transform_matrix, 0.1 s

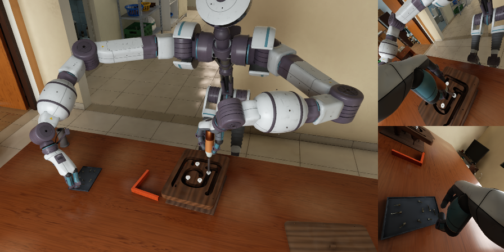R 766 -516 29, 0 0 -100, 51 86 0, 5, tips 24 40 133, 27 76 135, 8 55 92. L 607 54 224, 0 -1 -100, 59 81 -1, 24, tips 21 -37 153, 34 -81 154, 9 -83 154. Base. Camera 1540 242 971, -79 -23 -56, -27 96 -2
right matrix: -0.858 0.514 -0.001 0.766 0.514 0.858 0.005 -0.516 0.003 0.004 -1.000 0.029; gripper: 0.005; thumb: 0.024 0.040 0.133; index: 0.027 0.076 0.135; middle: 0.008 0.055 0.092
left matrix: -0.810 0.587 -0.003 0.607 0.587 0.810 -0.007 0.054 -0.001 -0.007 -1.000 0.224; gripper: 0.024; thumb: 0.021 -0.037 0.153; index: 0.034 -0.081 0.154; middle: 0.009 -0.083 0.154
base: 0.000 0.000 0.000

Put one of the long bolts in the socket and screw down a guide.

right matrix: -0.858 0.513 0.000 0.765 0.513 0.858 0.005 -0.516 0.003 0.004 -1.000 0.029; middle: 0.008 0.055 0.093
left matrix: -0.810 0.587 -0.003 0.607 0.587 0.810 -0.007 0.054 -0.001 -0.007 -1.000 0.223; gripper: 0.010; thumb: 0.023 -0.062 0.144; index: 0.031 -0.069 0.151; middle: 0.009 -0.070 0.149
base: 0.000 0.000 -0.001
